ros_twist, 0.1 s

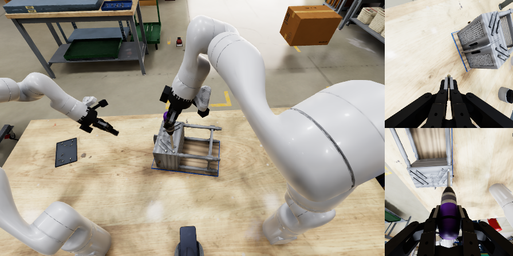R 353 41 339, 10 37 -92, -97 26 0, 33. L 466 307 155, 0 -56 -83, -56 -69 47, 1. Camera -84 -5 821, 63 -4 -77, -7 -100 0

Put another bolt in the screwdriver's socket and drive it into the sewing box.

right_twist: {linear: {x: 0.000, y: 0.000, z: 0.000}, angular: {x: 0.00, y: 0.00, z: 0.00}}
right_gripper: {position: 0.022}
left_twist: {linear: {x: 0.007, y: -0.163, z: 0.065}, angular: {x: -0.40, y: -0.83, z: -1.10}}
left_gripper: {position: 0.000}
